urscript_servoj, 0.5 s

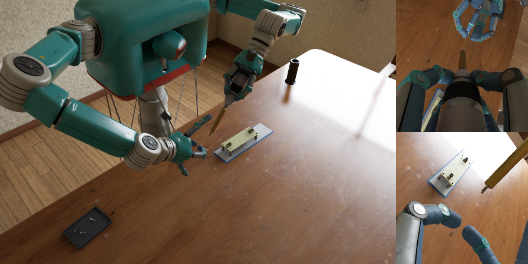R joints 94 71 -115 103 3 39 159, 451 -176 162, 0 86 -50, 100 1 1, 7, tips 0 -11 112, 91 0 113, 0 10 111, -92 0 112. L joints 79 35 -51 99 -86 67 -32, 449 -42 271, 2 -67 -74, -32 -70 63, 27, tips 0 21 121, 20 0 122, 0 -20 122, -20 0 122. Torso joints 394. Base. Camera 917 -643 816, -52 52 -67, 70 71 1
servoj([1.6396, 1.2431, -2.0035, 1.7920, 0.0530, 0.6836, 2.7724]) # right
rq_move(241) # right
set_thumb([0.000, -0.011, 0.112]) # right
set_index([0.091, 0.000, 0.113]) # right
set_middle([0.000, 0.010, 0.111]) # right
set_ring([-0.092, 0.000, 0.112]) # right
servoj([1.3820, 0.6119, -0.8925, 1.7204, -1.4968, 1.1774, -0.5660]) # left
rq_move(201) # left
set_thumb([0.000, 0.021, 0.121]) # left
set_index([0.020, 0.000, 0.122]) # left
set_middle([0.000, -0.020, 0.122]) # left
set_ring([-0.020, 0.000, 0.122]) # left
set_torso([0.394])
set_base([0.000, 0.000, 0.0000])

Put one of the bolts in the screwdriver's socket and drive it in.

servoj([1.6920, 1.3764, -2.0754, 1.8137, -0.2319, 0.7507, 2.5534]) # right
rq_move(235) # right
set_index([0.096, 0.000, 0.109]) # right
set_middle([0.000, 0.012, 0.111]) # right
set_ring([-0.096, 0.000, 0.108]) # right
servoj([1.4329, 0.6389, -0.9498, 1.7495, -1.4887, 1.2626, -0.1475]) # left
rq_move(231) # left
set_thumb([0.000, -0.004, 0.106]) # left
set_index([-0.022, 0.006, 0.082]) # left
set_middle([0.000, 0.017, 0.090]) # left
set_ring([0.022, 0.007, 0.082]) # left
set_base([0.000, 0.000, 0.0002])
